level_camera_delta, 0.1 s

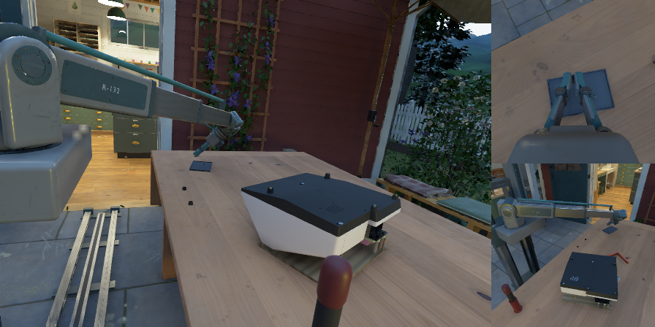R -194 333 1319, -68 73 8, 11 0 99, 6. Base. Camera 1163, 3 26 96, 100 -10 0

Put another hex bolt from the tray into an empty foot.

R501489454499484483499
